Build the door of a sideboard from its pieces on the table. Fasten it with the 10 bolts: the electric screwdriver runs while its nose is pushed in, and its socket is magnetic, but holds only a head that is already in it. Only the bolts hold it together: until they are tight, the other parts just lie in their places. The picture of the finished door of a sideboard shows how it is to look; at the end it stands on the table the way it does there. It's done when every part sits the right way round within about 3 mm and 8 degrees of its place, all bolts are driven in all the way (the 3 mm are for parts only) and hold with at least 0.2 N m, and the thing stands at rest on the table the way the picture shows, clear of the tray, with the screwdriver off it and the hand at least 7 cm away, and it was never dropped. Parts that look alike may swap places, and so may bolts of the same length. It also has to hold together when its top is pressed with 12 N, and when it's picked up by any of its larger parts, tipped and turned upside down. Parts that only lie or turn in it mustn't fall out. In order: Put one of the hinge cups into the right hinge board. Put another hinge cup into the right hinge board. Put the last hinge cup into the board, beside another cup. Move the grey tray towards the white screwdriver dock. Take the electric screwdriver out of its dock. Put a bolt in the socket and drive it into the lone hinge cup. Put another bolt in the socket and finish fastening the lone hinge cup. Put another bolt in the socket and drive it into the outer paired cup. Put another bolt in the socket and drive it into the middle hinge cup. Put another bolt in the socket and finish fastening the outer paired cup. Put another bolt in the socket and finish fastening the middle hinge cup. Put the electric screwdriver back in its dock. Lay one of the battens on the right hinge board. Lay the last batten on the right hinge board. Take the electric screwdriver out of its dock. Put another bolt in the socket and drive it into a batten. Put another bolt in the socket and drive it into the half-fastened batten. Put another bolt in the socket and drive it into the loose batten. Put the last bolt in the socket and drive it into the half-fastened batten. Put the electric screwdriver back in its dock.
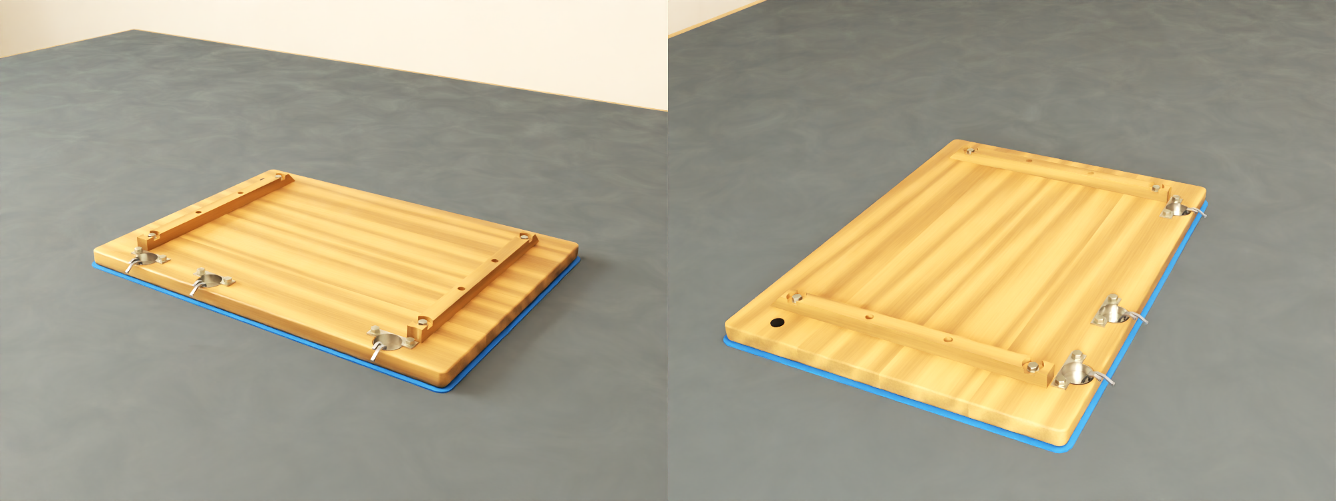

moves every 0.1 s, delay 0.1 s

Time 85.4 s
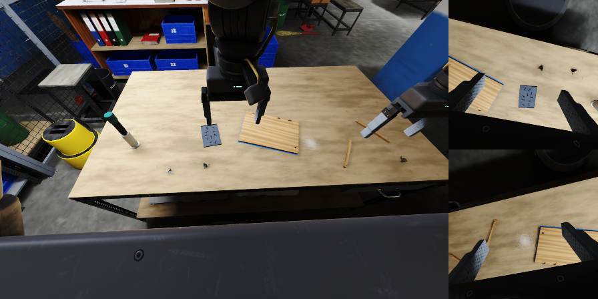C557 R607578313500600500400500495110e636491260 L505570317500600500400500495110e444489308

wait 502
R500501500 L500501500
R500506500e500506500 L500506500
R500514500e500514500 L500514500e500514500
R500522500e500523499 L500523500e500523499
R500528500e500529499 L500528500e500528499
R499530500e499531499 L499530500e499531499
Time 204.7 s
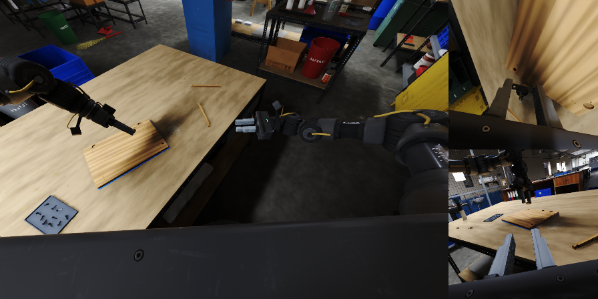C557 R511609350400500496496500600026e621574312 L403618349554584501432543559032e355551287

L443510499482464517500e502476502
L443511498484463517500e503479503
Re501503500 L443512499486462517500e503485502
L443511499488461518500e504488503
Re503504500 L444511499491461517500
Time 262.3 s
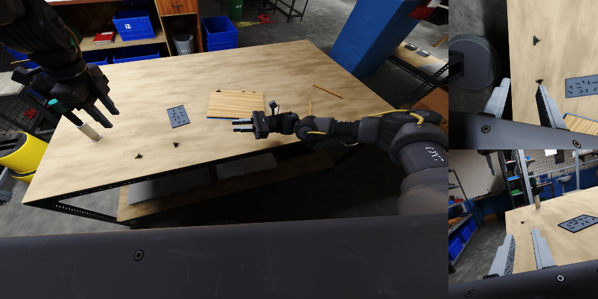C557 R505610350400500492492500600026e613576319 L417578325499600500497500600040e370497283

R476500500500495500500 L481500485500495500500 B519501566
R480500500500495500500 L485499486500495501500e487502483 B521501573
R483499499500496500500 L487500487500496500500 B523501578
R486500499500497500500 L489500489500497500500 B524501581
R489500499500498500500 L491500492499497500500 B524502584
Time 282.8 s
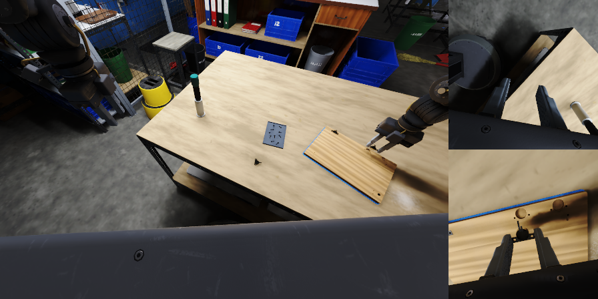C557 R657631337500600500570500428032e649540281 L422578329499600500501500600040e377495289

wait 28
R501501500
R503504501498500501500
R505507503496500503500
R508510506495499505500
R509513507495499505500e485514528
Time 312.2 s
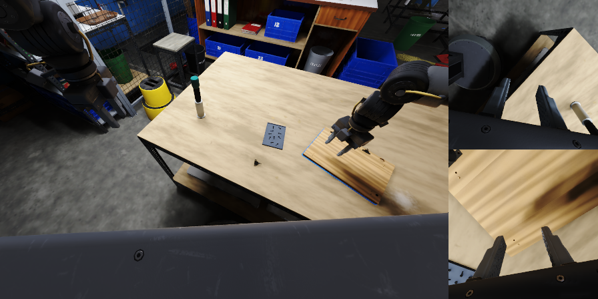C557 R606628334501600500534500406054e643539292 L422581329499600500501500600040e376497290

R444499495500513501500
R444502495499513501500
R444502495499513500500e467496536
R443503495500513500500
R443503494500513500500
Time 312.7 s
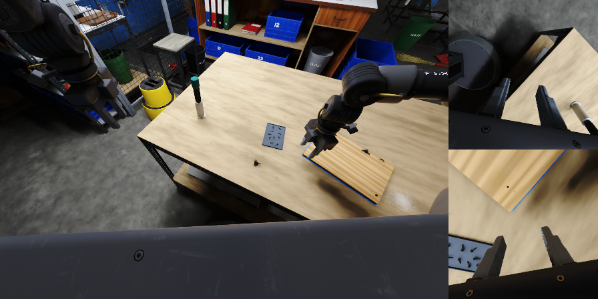C557 R577627332501600500512500401054e628536309 L422580329499600500501500600040e376496289

R443504494500513501500
R444506494500513501500e454501534
R445506495500512501500e448493531
R446506495500512500500
R449507494500512500500e448500523
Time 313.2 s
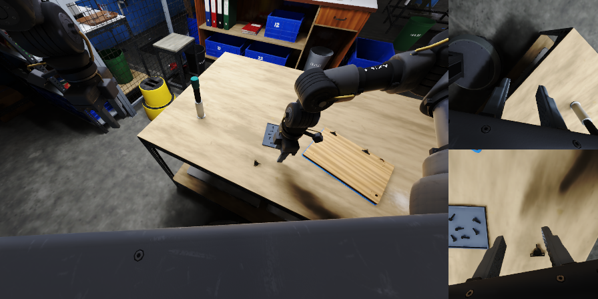C557 R552631329500600500492500400054e609536323 L422581329499600500501500600040e376496290

R454508494500510501500
R466510496500508501500
R478510498500505501500
R489508499500503500500
R495506500
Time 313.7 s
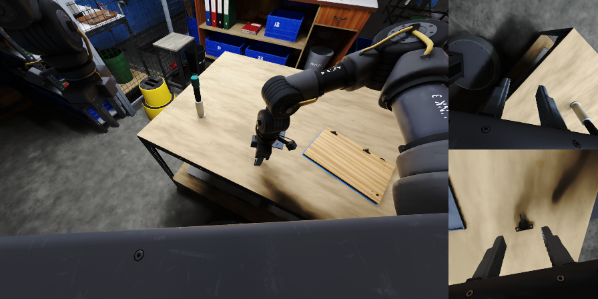C557 R534635327500600500478500402054e589538332 L422580329499600500501500600040e377496289

hold
hold
hold
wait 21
R500501500500500500492
R501504500
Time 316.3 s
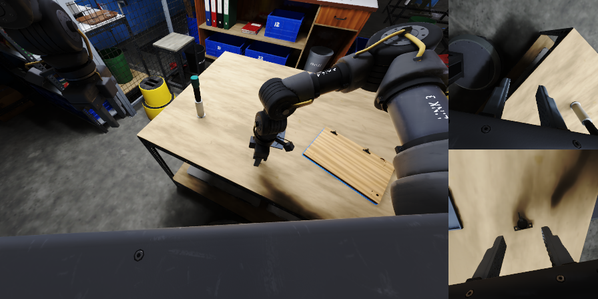C557 R533636327500600500477500403054e587540332 L422580329499600500501500600040e376496289

R501507500
R501512500
R501515500
R500516500
R500514501
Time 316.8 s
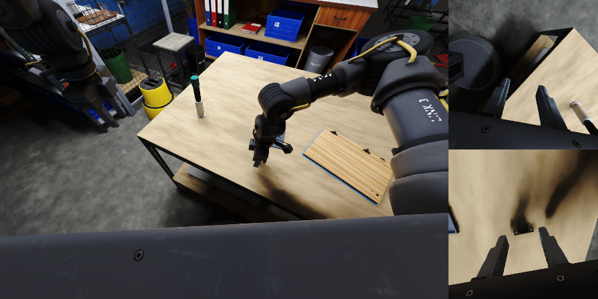C557 R534641327500600500477500403046e587545333 L422580329499600500501500600040e376496289

R500510500
R500506499
hold
hold
R500500500500500500460
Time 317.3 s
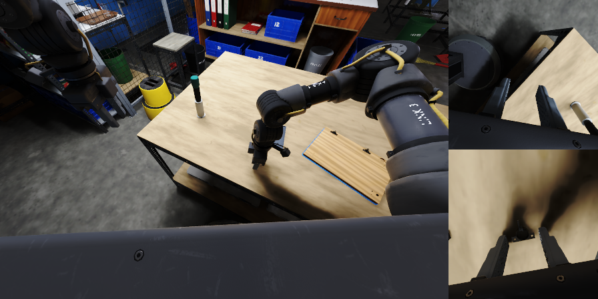C557 R534645327500600500477500403046e586547333 L422580329499600500501500600040e376496289

R500500500500500500460
R500500500500500500460
hold
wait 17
R500499500
R500496500e500494500
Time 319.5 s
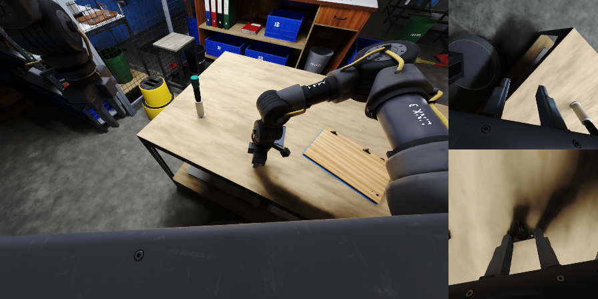C557 R534645327500600500477500403032e586547333 L422580329499600500501500600040e376496289

R501493500 Le500499501
R504488500500499500500
R509484500500498500500
R519484499499496500500
R529483499499494500500
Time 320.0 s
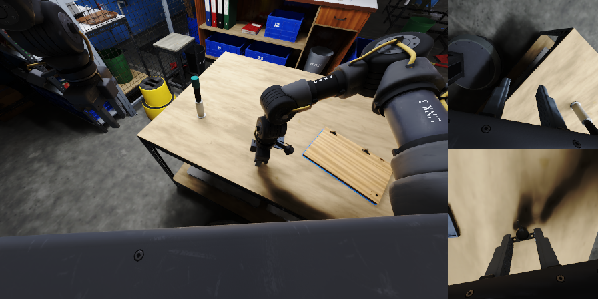C557 R537639327500600500480500402032e591542332 L422581329499600500501500600040e377497290

R541486499500491500500
R549489499500489500500
R554491499500488500500e553491473
R555492500500489500500
R555492500500489500500
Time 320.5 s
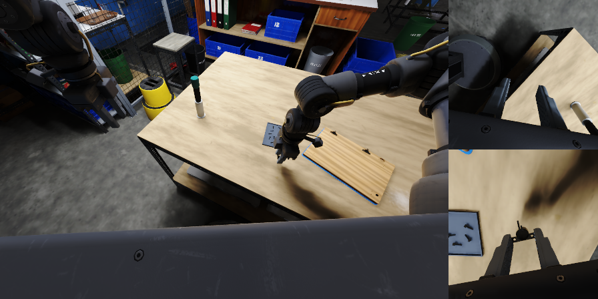C557 R561633327500600500498500400032e615537320 L422580329499600500501500600040e376496289

R555492499500488500500
R556492499500488500500e544495461
R556493498500489499500
R556493499500489499500
R555494499500488499500
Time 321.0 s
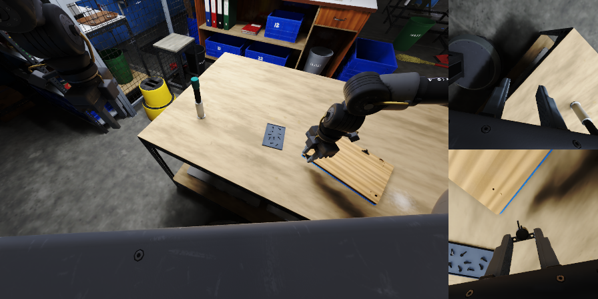C557 R589631326500600500518500402032e637537300 L422581329499600500501500600040e376497290

R555495500500488500500
R555497498500488500500
R555500499500488499500
R555501500500488499500
R554502501500488499500
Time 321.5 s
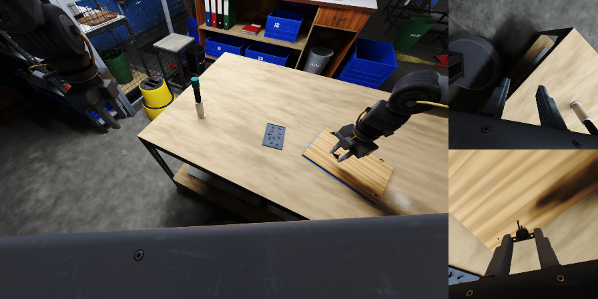C557 R614630326499600499536500407032e648539283 L422581329499600500501500600040e376497290

R555502500501489499500e511504474
R556502500501488499500
R556501500500488500500
R556502501500488500500
R555502501500489499500
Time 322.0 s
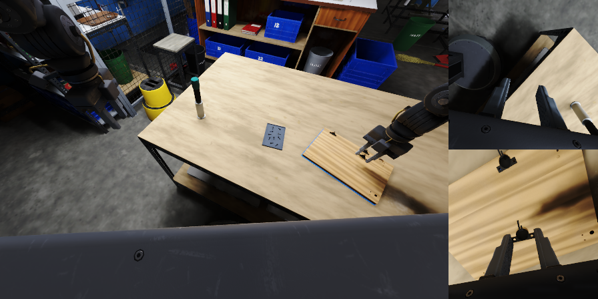C557 R642631326499600499554500416032e654543271 L422582329499600500501500600040e376497290

R554503500500489499500
R549503500500489499500
R540505500501491499500
R529506501501494498500
R517506501500496499500
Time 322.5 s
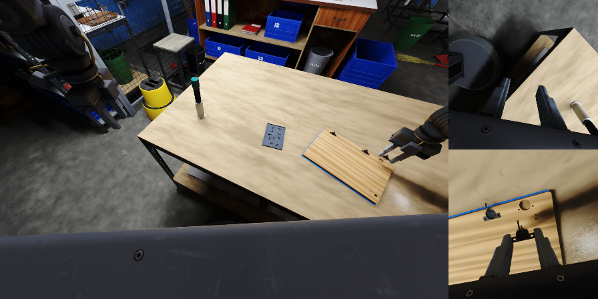C557 R667633326499600500569500427032e654545270 L422582329499600500501500600040e376497290

R508505501
hold
hold
R500500500
hold
hold
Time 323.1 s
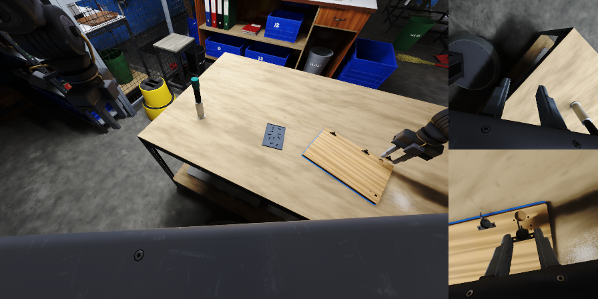C557 R669635326500600500570500428032e654545271 L422582329499600500501500600040e376497290

hold
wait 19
R502504501498500501500
R504508504496500503500
R506513506494500504500
R506515508493500504500
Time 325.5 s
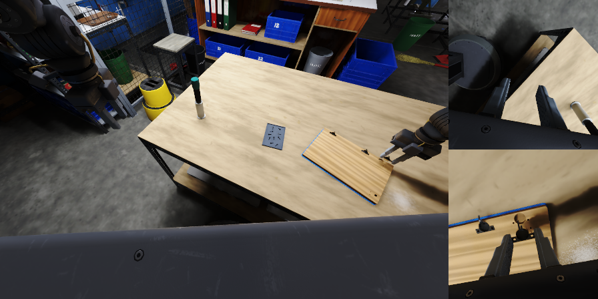C557 R670637327497600496570499428032e652545275 L422581329499600500501500600040e376497290

R504514506494499503500
R502511503
R501508500
R501504498
R500502499
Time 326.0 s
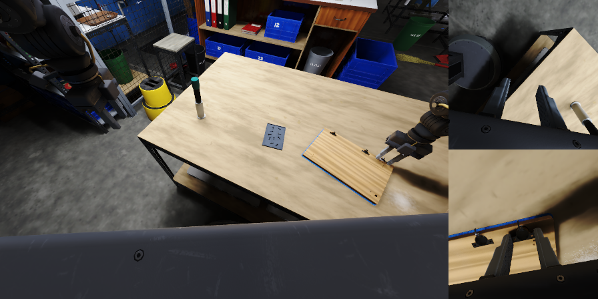C557 R672643328493599489571497429032e646549288 L422582329499600500501500600040e376497290

R500502500
hold
R501501501
R501501501501500500500
R501501501501500499500
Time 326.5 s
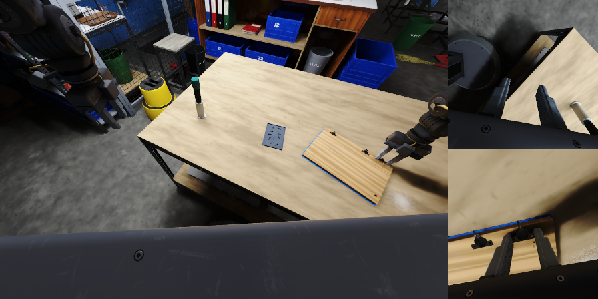C557 R672643329493599490571497429032e646549288 L422582329499600500501500600040e376497290

R501501501503500497500
R501500501504500496500
R502500501505500496500
R502500500505500496500
R501500501505501495500
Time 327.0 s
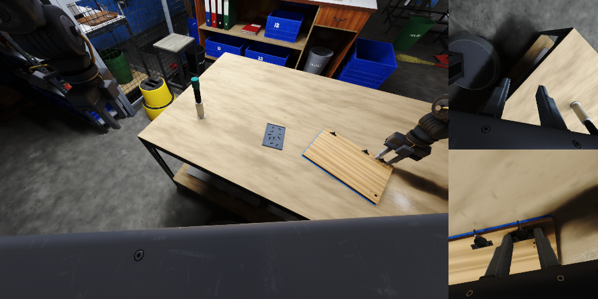C557 R672644329499600495571498429032e650548281 L422582329499600500501500600040e376497290

R501500502504501495500
R501500501503500497500
R501500501503500498500
R501501501
hold
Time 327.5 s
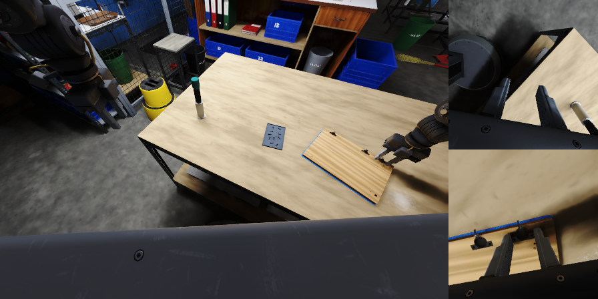C557 R672644329504600500570497429032e652548276 L422582329499600500501500600040e376497290

R501501501500500500500
R501501500499500501500
hold
R501501500498500501500
hold
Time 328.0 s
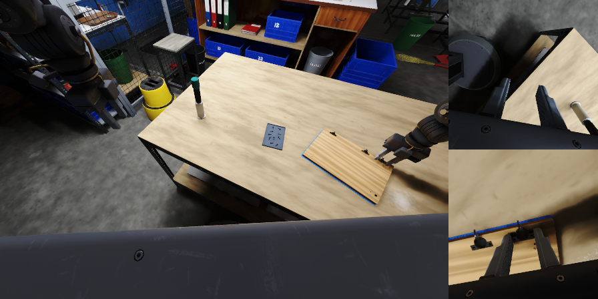C557 R672644328503600499570498429032e652548277 L422582329499600500501500600040e376497290

hold
hold
hold
R500500500
hold
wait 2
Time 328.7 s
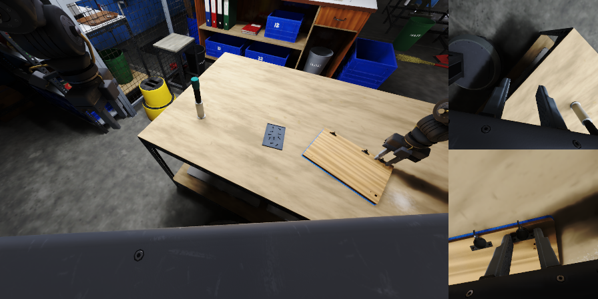C557 R672644328502600498570497429032e651548278 L422582329499600500501500600040e376497290

R500500500500500500514
R500500500500500500508
hold
hold
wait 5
R500498501501500501500
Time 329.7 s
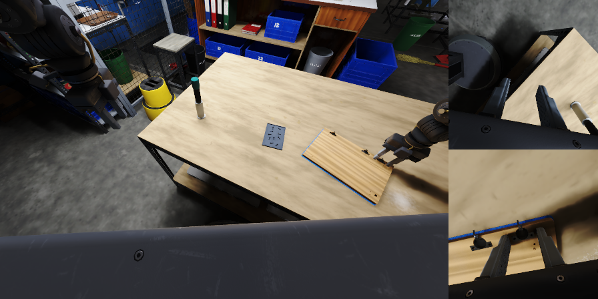C557 R672644328502600498570497429040e651548278 L422582329499600500501500600040e376497290

R501495502502500502472
R502493502
R503493502
R502496502
hold
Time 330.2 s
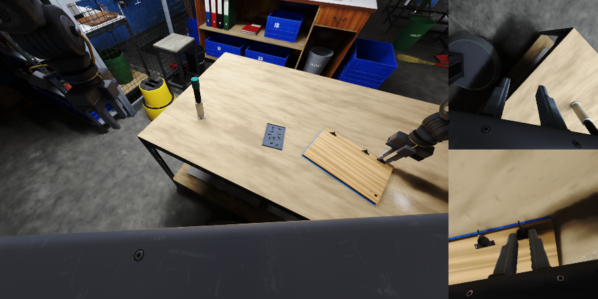C557 R673642329500600500570500429012e651548278 L422582329499600500501500600040e376497290

R500502500
R500503500
R500504500
R500505500
R500505500e501507499
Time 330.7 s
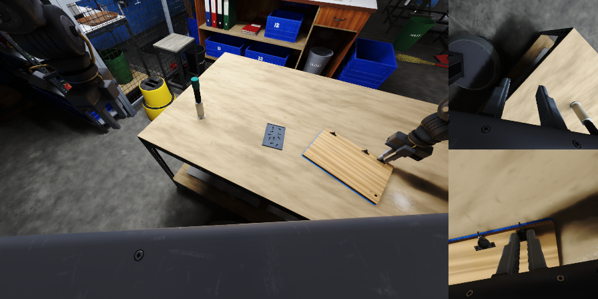C557 R673643330500600500570499429012e651548278 L422582329499600500501500600040e376497290

R500504500
R500503499
R500503499
hold
R501503500
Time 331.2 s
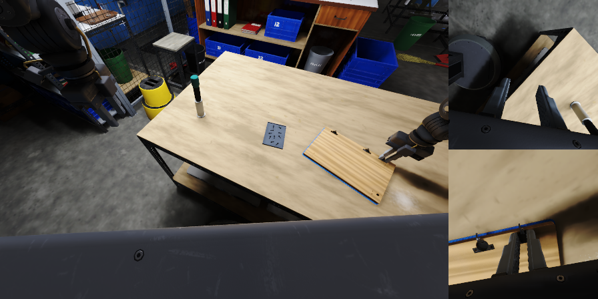C557 R673642330500600500570500429012e651547278 L422579329499600500501500600040e377496289

hold
hold
hold
R501503500500500500500
hold
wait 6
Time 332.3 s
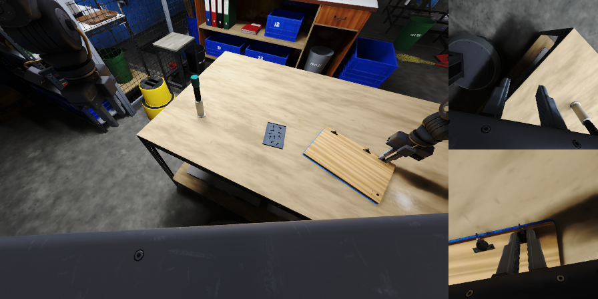C557 R673642330500600500570500429012e651548278 L422579329499600500501500600040e377496289

hold
hold
hold
hold
hold
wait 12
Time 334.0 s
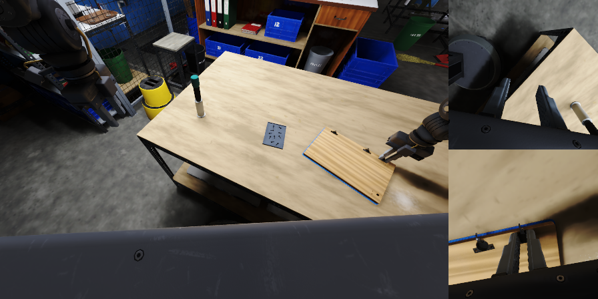C557 R673642330500600500570500429012e651548278 L422579329499600500501500600040e377496289

hold
hold
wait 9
R501501500
R501497500
R500491499500500500528
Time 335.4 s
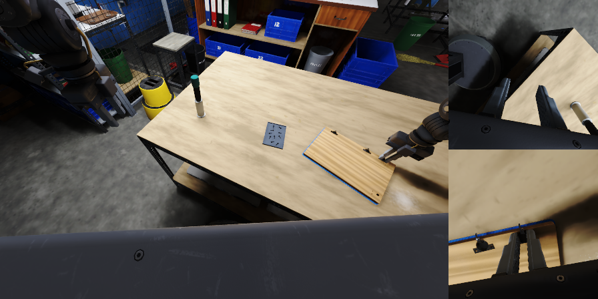C557 R673642330500600500570500429012e651548278 L422579329499600500501500600040e377496289

R498483498
R496478496
R494479494
R495483494
R497491497
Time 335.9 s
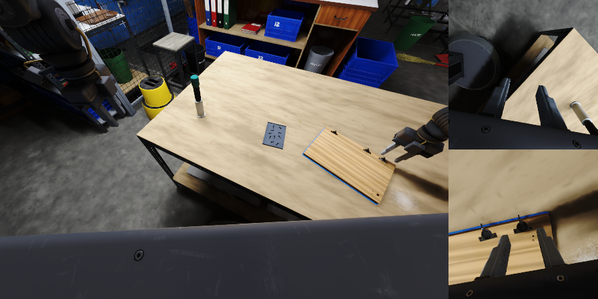C557 R671633328500600500570500429040e653545273 L422579329499600500501500600040e377496289

hold
hold
hold
hold
hold
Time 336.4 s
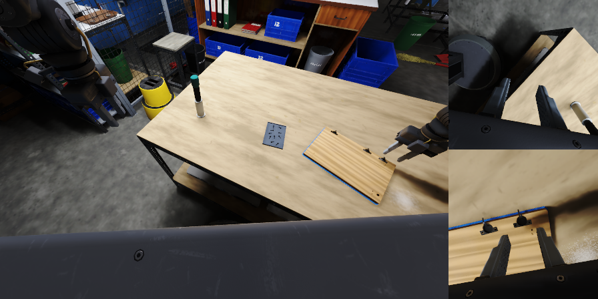C557 R671632328500600500570500429040e653544273 L422579329499600500501500600040e376496289

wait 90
R497500501500500500540
R491499503500499500540
R482497506500498500540
R472496510500496500540
R462495513500495500538
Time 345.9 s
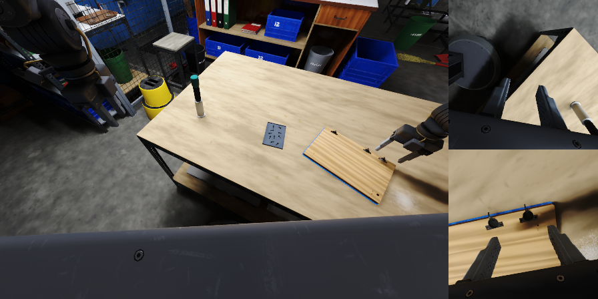C557 R664631330500600500572500431086e653544274 L422579329499600500501500600040e376496289

R454494516500494500500
R448492519500494500500
R446492520500494500500e489490523
R446492520500494501500
R447491520500493501500
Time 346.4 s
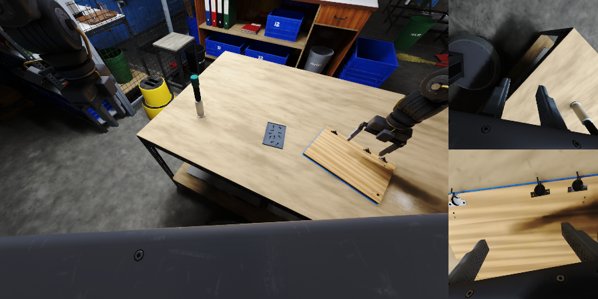C557 R642628338501600500578499438109e650541280 L422579329499600500501500600040e376496289

R448492519500493501500
R448494519500493500500
R448497519500494500500
R448499520500494500500e475492534
R447502520500494501500e470488535
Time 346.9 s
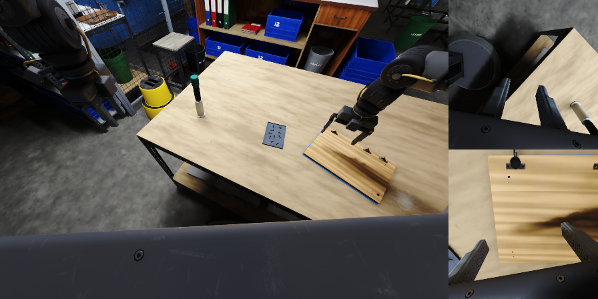C557 R613625349501600500585499448109e639537298 L422579329499600500501500600040e377496289

R447503520500493501500
R447504519500493500500
R448503519500493500500
R448505520500494501500e462499532
R448505520500494501500
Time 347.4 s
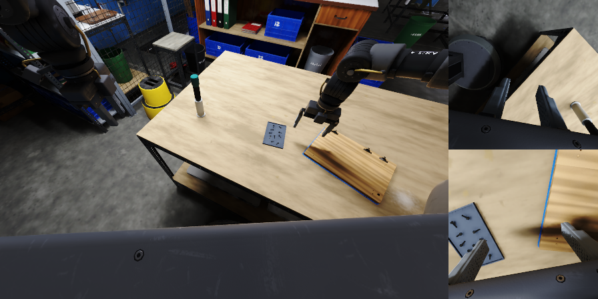C557 R587627359500600500591500458109e621534315 L422579329499600500501500600040e377496289

R448506520500494500500
R451506518500494500500
R459508515500495500500
R469509511501496500500
R481509507501497500500
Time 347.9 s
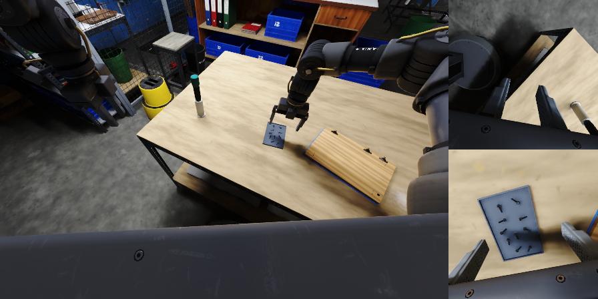C557 R566630367501600499594499466109e605536325 L422579329499600500501500600040e377496289

R491507504
R497505502
R500503500
hold
hold
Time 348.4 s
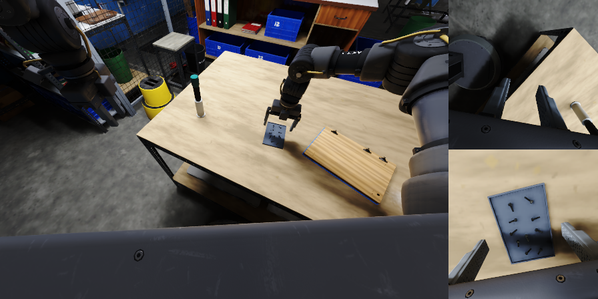C557 R562633368500600500595500468109e600539328 L422579329499600500501500600040e377496289

hold
R500500500
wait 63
R500501500
R500503499
R500507497
R499512495
R499516495
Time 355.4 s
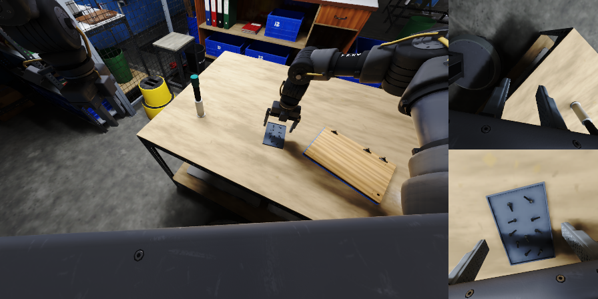C557 R562636368500600500595500468109e601540328 L422579329499600500501500600040e377496289

R500517496
R500517497
R499515499
R500512499
R500508500
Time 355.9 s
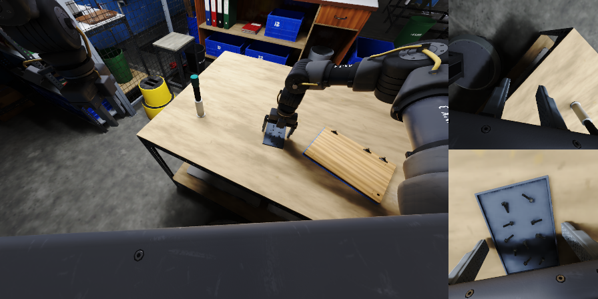C557 R562643366500600500595500468109e600545328 L422579329499600500501500600040e377496289

R500505500
hold
hold
R500500500500500500460
R500500500500500500460
